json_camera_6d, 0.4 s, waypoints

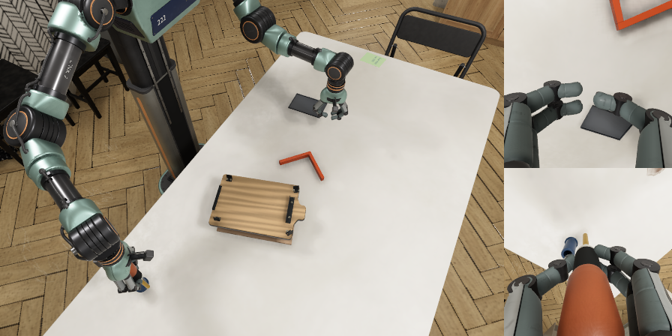R -298 273 841, 4 59 81, 15 79 -59, 18, tips 0 -22 144, 12 15 146, -12 12 146. L 290 -193 1254, 5 55 83, -99 -7 11, 11, tips 0 15 130, 12 -14 131, -12 -13 131. Base. Camera 1088, -5 -56 -83
{"right": {"position": [-0.298, 0.273, 0.841], "rotation": [0.988, -0.145, 0.052, 0.148, 0.794, -0.590], "gripper": 0.018, "thumb": [0.000, -0.022, 0.144], "index": [0.012, 0.015, 0.146], "middle": [-0.012, 0.012, 0.146]}, "left": {"position": [0.290, -0.193, 1.254], "rotation": [-0.117, 0.832, -0.542, -0.992, -0.071, 0.106], "gripper": 0.011, "thumb": [0.000, 0.015, 0.130], "index": [0.012, -0.014, 0.131], "middle": [-0.012, -0.013, 0.131]}, "base": [0.000, 0.000, 0.000]}

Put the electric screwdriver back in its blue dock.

{"right": {"position": [-0.296, 0.274, 0.840], "rotation": [0.988, -0.144, 0.054, 0.148, 0.795, -0.589], "gripper": 0.003, "thumb": [0.000, 0.009, 0.129], "index": [0.012, -0.011, 0.132], "middle": [-0.012, -0.012, 0.134]}, "left": {"position": [0.292, -0.191, 1.254], "rotation": [-0.117, 0.833, -0.541, -0.992, -0.072, 0.105], "gripper": 0.012, "thumb": [0.000, 0.014, 0.129], "index": [0.012, -0.015, 0.131], "middle": [-0.012, -0.013, 0.130]}, "base": [-0.028, 0.001, 0.000]}
